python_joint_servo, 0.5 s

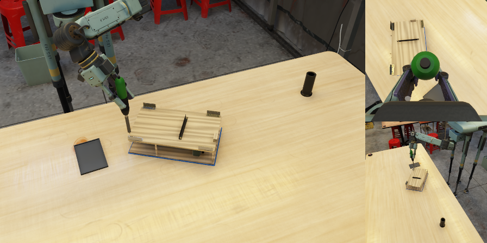R joints -52 118 79 97 94 102 84, 782 87 1004, 33 45 -83, 79 -61 -2, 30. Torso joints 560. Base. Camera 1669 -11 1713, -69 23 -68, 34 94 -3
arm.servo_j([-0.911, 2.062, 1.380, 1.696, 1.645, 1.787, 1.465])
arm.gripper.move(0.030)
torso.move(0.560)
base.move(0.000, 0.000, 0.000)

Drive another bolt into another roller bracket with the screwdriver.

arm.servo_j([-0.912, 2.058, 1.383, 1.700, 1.646, 1.785, 1.460])
arm.gripper.move(0.001)
